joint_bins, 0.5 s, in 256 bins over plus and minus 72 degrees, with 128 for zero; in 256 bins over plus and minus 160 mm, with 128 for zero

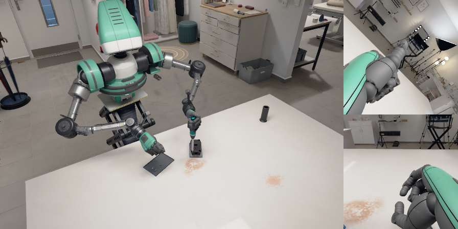R joints 42 47 -60 119 -5 -54 111, 551 -68 879, 46 53 -71, 88 -38 29, 3, tips 18 33 107, 18 60 108, 7 43 74, -10 40 66, -22 39 59. L joints 71 53 -84 107 135 24 25, 600 40 1010, 34 -94 0, -94 -34 -4, 0, tips 66 -95 80, 22 -38 68, 5 -36 69, -11 -32 65, -27 -38 71. Torso joints 231. Base. Camera 1316 -553 1738, -67 47 -58, 60 80 -4

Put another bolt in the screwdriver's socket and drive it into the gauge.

128 128 128 128 128 128 128 9 128 128 128 128 128 128 128 128 128 128 128 128 128 128 128 128 127 128 127 128 128 128 0 128 128 128 128 128 128 128 128 128 128 128 128 128 128 128 128 128 128 128
